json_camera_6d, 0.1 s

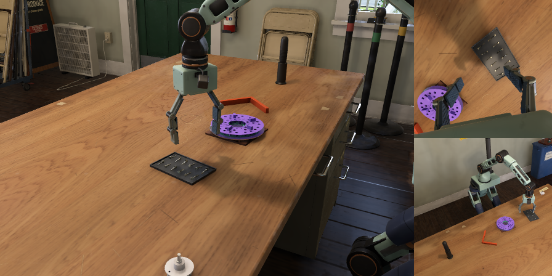R -29 -11 1040, 0 90 43, -87 21 -45, 110. Base. Camera 509, 1 -91 -42
{"arm": {"position": [-0.029, -0.011, 1.040], "rotation": [0.497, 0.373, -0.784, -0.868, 0.211, -0.450], "gripper": 0.110}, "base": [0.000, 0.000, 0.000]}

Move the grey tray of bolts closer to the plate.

{"arm": {"position": [-0.049, 0.002, 1.015], "rotation": [0.666, 0.322, -0.673, -0.746, 0.284, -0.603], "gripper": 0.110}, "base": [0.000, 0.000, 0.000]}
